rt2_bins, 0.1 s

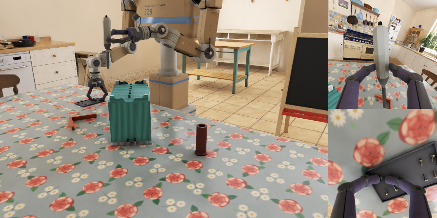R 334 -280 1, 0 0 -100, 86 -51 0, 10, tips 0 -13 130, 0 13 130. L 521 96 401, 92 -38 -8, -33 -88 33, 23, tips 0 20 145, 0 -19 146. Base. Camera 1268 1015 494, -72 -61 -33, -64 77 -1

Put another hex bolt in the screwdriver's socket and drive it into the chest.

0 128 128 128 128 128 128 233 128 128 128 128 128 128 128 128 128 128 128 128 238 128 128 128 128 128 128 128 128 128
